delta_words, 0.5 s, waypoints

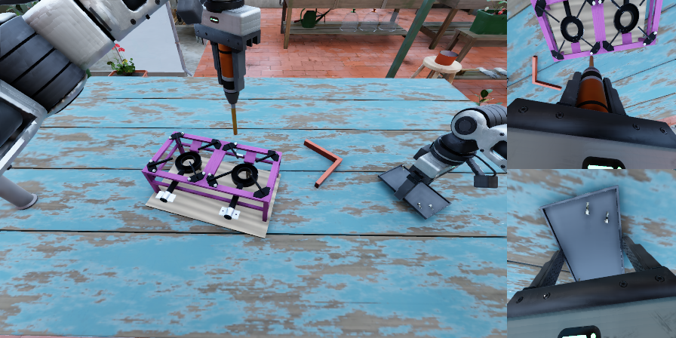R 426 448 314, 1 100 0, -90 1 -43, 96. L -45 201 401, 0 100 0, -78 0 62, 34. Base. Head 0 50. Camera 476, 0 77 64, 100 0 0

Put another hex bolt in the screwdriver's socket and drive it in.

R left 22 up 10 near 17 ccw 31 close 10 L up 1 near 1 tipaway 0 close 10 B500500500
